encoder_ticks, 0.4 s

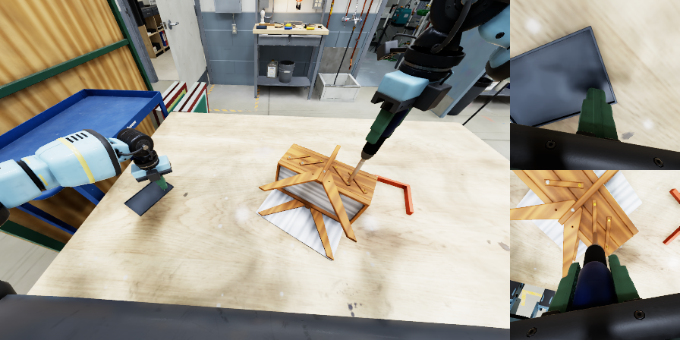R joints 138 45 -91 96 -74 102 23, 508 -246 329, 0 0 -100, 49 -87 0, 34. L joints 102 50 -91 77 -97 76 57, 569 377 22, 0 0 -100, 48 -88 -1, 0. Torso joints 403. Base. Head 3 48. Camera 194 4 547, 67 4 -74, 5 -100 0
3615,2559,1012,3140,1208,3204,2308,34,3206,2617,1009,2922,944,2908,2694,0,403,0,0,2048,2084,2592

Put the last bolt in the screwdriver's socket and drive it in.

3616,2557,1012,3139,1207,3207,2309,24,3204,2613,1010,2908,946,2907,2684,0,403,0,0,2048,2084,2592
